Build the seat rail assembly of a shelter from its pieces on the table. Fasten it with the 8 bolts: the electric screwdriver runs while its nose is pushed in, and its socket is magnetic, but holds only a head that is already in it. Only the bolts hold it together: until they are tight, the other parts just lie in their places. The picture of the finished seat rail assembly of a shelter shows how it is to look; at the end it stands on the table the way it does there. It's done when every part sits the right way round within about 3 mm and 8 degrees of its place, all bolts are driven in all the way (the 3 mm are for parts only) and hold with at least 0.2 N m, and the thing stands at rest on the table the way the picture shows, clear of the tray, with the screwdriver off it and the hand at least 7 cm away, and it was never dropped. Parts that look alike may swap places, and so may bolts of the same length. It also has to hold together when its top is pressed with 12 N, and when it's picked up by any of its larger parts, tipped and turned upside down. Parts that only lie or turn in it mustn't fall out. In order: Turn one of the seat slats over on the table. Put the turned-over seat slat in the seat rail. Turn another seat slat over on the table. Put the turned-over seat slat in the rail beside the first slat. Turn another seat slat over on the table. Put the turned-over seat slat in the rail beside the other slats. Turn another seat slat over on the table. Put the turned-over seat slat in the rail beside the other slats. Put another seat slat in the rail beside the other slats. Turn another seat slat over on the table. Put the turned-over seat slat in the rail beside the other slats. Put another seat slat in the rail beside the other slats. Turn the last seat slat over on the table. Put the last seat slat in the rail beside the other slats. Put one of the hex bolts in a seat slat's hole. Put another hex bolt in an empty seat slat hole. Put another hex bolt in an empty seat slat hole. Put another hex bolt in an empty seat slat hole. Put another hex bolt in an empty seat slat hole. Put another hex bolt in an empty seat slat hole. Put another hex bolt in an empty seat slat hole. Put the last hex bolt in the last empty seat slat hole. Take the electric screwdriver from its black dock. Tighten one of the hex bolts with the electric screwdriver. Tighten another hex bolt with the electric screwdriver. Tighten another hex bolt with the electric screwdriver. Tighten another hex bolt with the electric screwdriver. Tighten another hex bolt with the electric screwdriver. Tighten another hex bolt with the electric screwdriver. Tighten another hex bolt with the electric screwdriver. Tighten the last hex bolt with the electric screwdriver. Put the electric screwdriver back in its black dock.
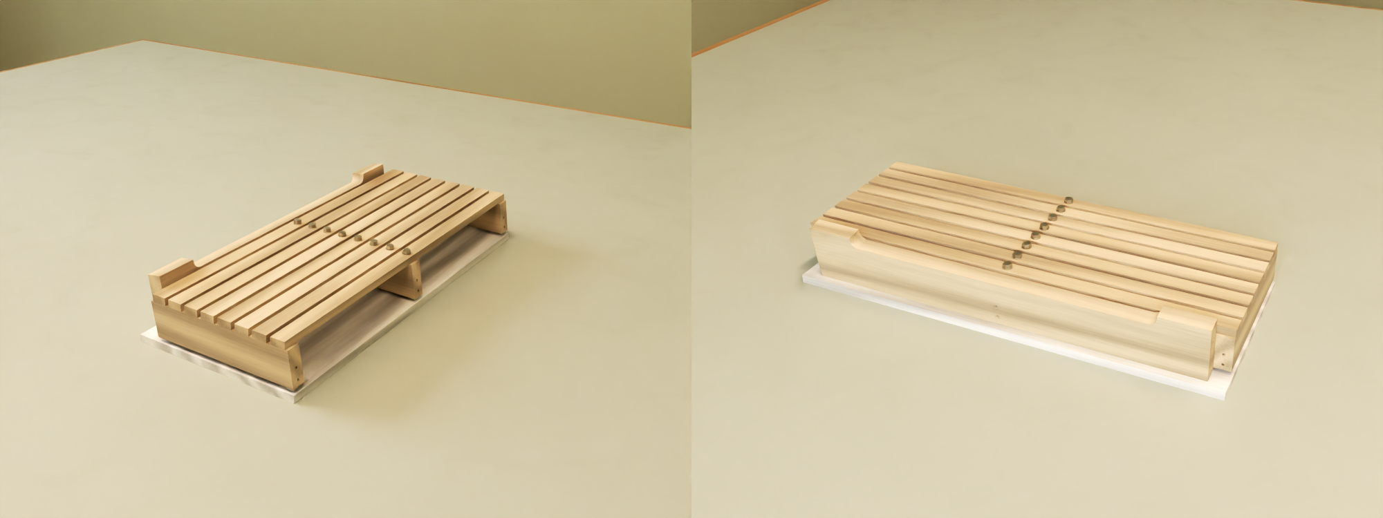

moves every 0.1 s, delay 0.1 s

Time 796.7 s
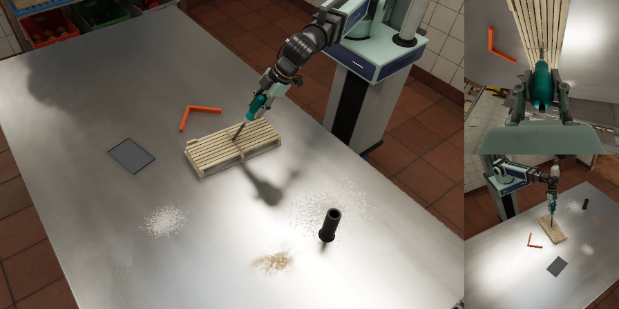C549 R525701472452588498543522412034e566654495

R498488501500500499500
R493485503500500496500
R487486504500500492500
R479486504500500487500
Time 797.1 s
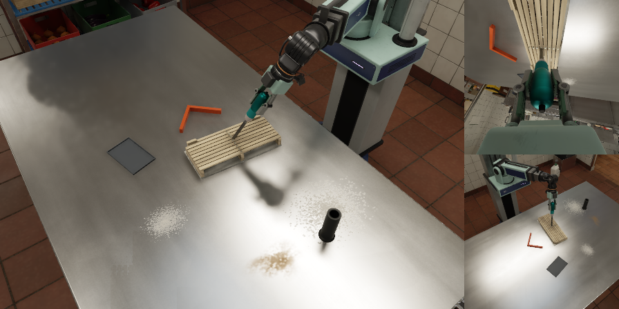C549 R524697472454589498544521412034e563649495

R474487505500500484500
R469487505500500481500
R469487505499500481500
R471487505499500482500
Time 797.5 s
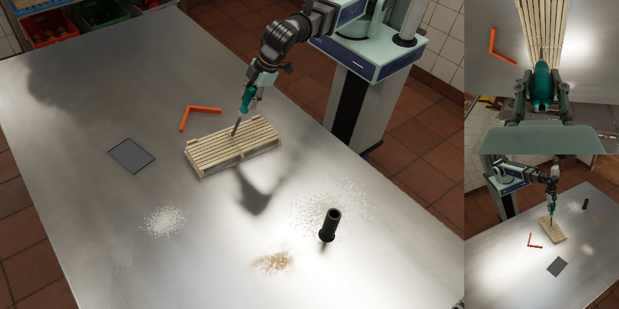C549 R515693474472596498547512412034e544642495

R475488504499500484500
R479490503500500487500
R484492502500500490500
R488494501500500493500
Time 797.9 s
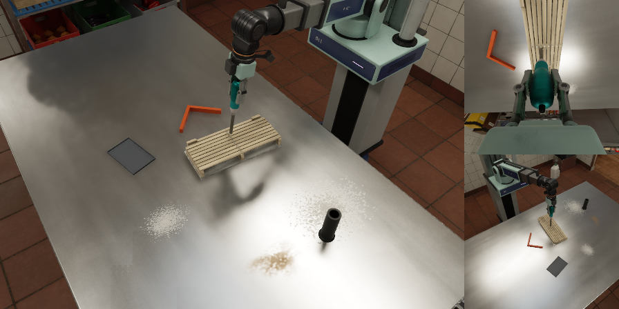C549 R507689475490599497548502412034e529638495

R492496501500500496500
hold
R499499500500500499500
hold
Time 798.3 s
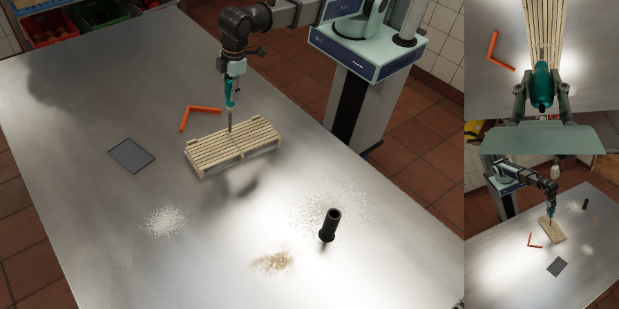C549 R504688476495600497548500412034e525637494

hold
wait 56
R500501501
R501504501
R502507501
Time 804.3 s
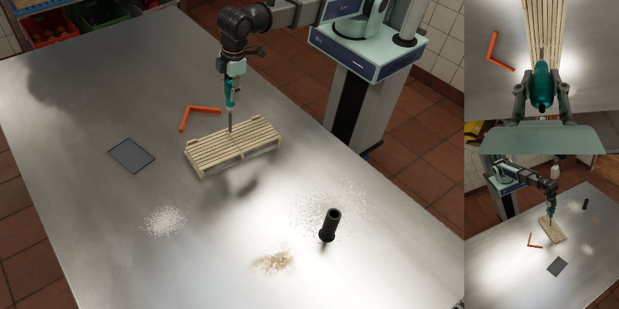C549 R504689476496600497548500412034e525637495

R502508501
R502508501
R501507501
R501506501
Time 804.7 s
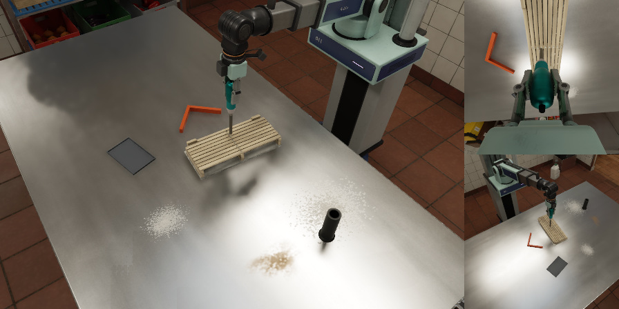C549 R505692476495600497548500412034e525640495

R500505500
R500504500
R500503500
hold
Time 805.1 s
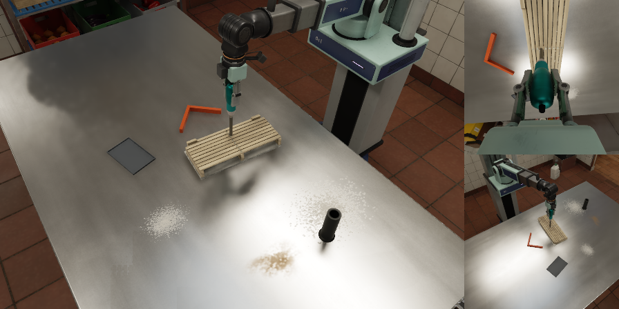C549 R505694476496600497548500412034e525642495

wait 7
R501499500
hold
R501499499
hold
R500500499
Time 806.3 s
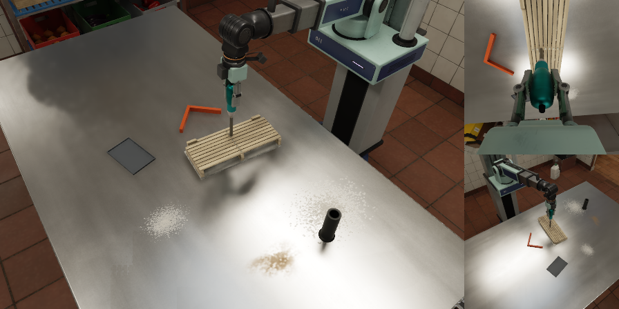C549 R505694476496600497548500412034e526642495

R500500500
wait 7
R500498500
hold
R501499500
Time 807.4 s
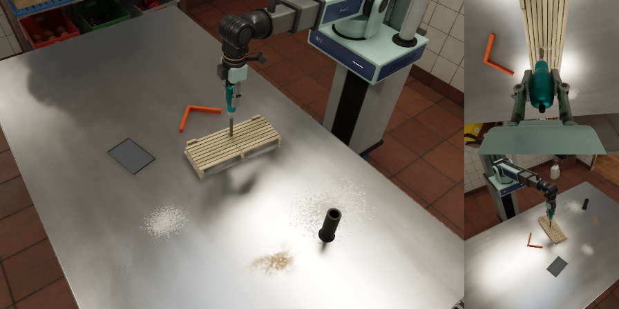C549 R505694476496600497548500412034e526642495

hold
hold
R500499500
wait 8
R499499500
hold
hold
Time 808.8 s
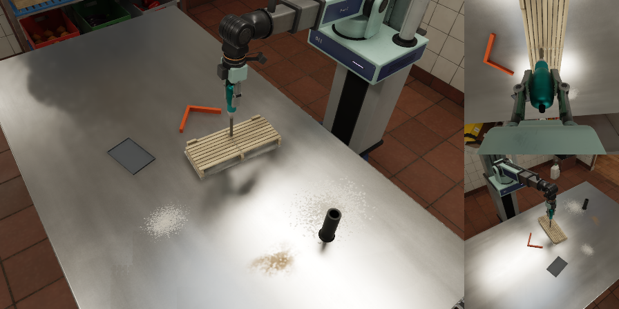C549 R505694476496600497548500412034e526642495

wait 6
R500500500
R500502500
R500505500
R501505500
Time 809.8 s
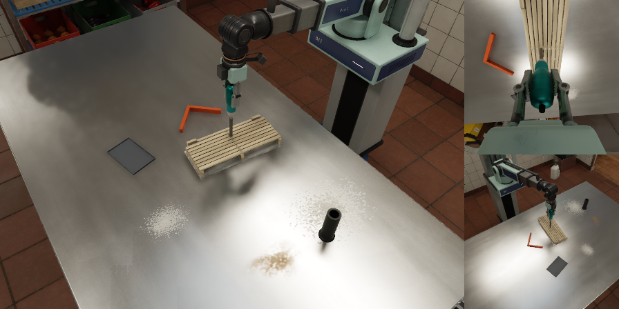C549 R505695476496600497548500412034e525642495

R500506500
R500504500
hold
hold
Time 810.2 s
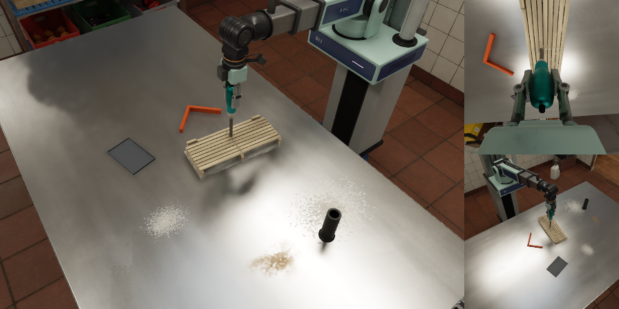C549 R505695476495600497548500412034e526643495

hold
hold
R501503500
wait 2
R500503500
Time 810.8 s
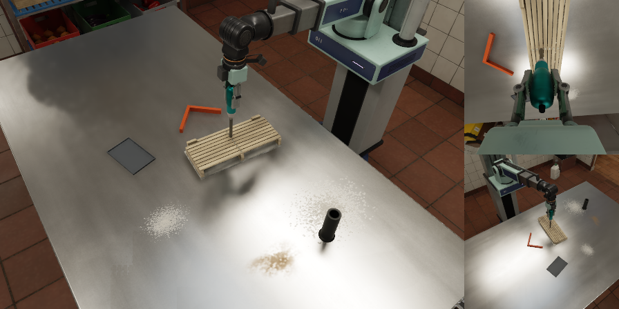C549 R505696476495600497548500412034e526643495

hold
hold
hold
hold
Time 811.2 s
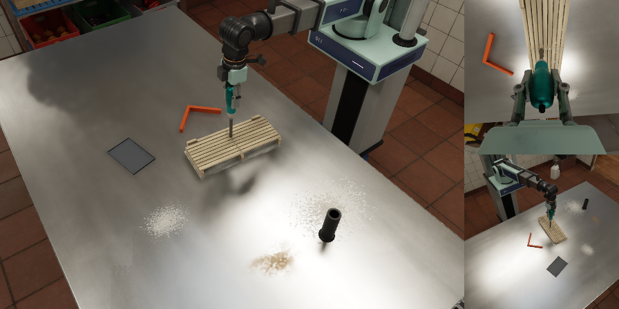C549 R505696476495600497548500412034e526643495

hold
hold
hold
hold
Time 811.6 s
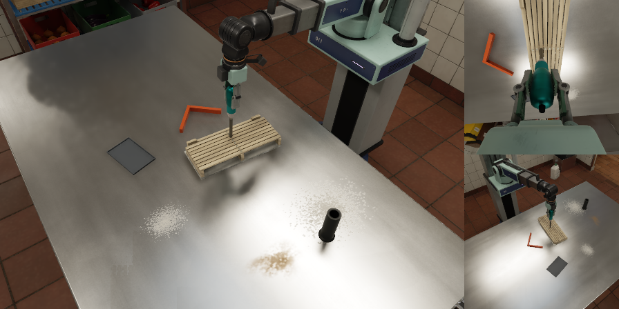C549 R505696476495600497548500412034e526643495

hold
R501504500
hold
hold
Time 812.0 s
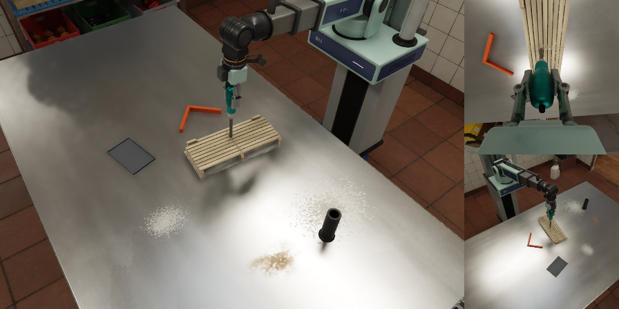C549 R505696476495600497548500412034e526643495

R500504500
hold
R500505500
hold
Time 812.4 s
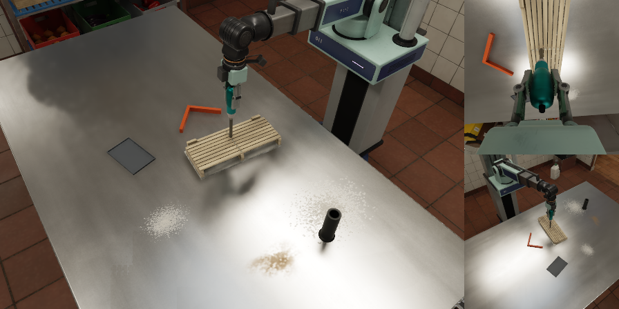C549 R505696476495600497548500412034e526644495

hold
hold
hold
R500505500
